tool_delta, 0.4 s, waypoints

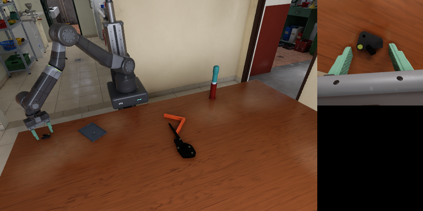R -669 684 801, 1 100 1, -67 1 -75, 66. Base. Camera 703, -2 55 84, 100 4 0

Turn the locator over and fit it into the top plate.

R500500506500500501500 B500500500
